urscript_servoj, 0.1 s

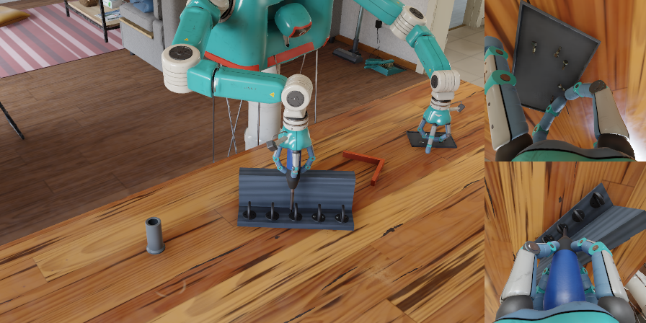R joints 50 64 -52 92 78 -86 -103, 478 -380 934, 0 0 -100, -75 66 0, 28, tips 0 -20 123, 20 0 122, 0 21 123, -22 0 122. L joints 52 34 -63 62 -114 74 57, 524 259 781, -1 0 -100, 93 37 -1, 4, tips 0 9 111, 96 0 109, 0 -9 111, -96 0 109. Torso joints 512. Base. Camera 1240 -1269 1702, -62 57 -54, 68 73 0
servoj([0.8771, 1.1210, -0.9091, 1.6078, 1.3639, -1.5066, -1.8012]) # right
rq_move(198) # right
set_thumb([0.000, -0.020, 0.123]) # right
set_index([0.020, 0.000, 0.122]) # right
set_middle([0.000, 0.021, 0.123]) # right
set_ring([-0.022, 0.000, 0.122]) # right
servoj([0.9119, 0.5978, -1.0923, 1.0852, -1.9914, 1.2919, 1.0022]) # left
rq_move(246) # left
set_thumb([0.000, 0.009, 0.111]) # left
set_index([0.096, 0.000, 0.109]) # left
set_middle([0.000, -0.009, 0.111]) # left
set_ring([-0.096, 0.000, 0.109]) # left
set_torso([0.512])
set_base([0.000, 0.000, 0.0000])

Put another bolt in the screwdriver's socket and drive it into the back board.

servoj([0.8718, 1.1180, -0.9110, 1.6063, 1.3591, -1.5012, -1.8015]) # right
rq_move(228) # right
set_thumb([0.000, 0.012, 0.101]) # right
set_index([-0.021, 0.002, 0.088]) # right
set_middle([0.001, -0.022, 0.087]) # right
set_ring([0.018, 0.002, 0.090]) # right
servoj([0.9115, 0.5990, -1.0920, 1.0876, -1.9912, 1.2925, 1.0029]) # left
set_thumb([0.000, 0.009, 0.112]) # left
set_ring([-0.095, 0.000, 0.109]) # left
set_base([0.000, 0.000, 0.0002])
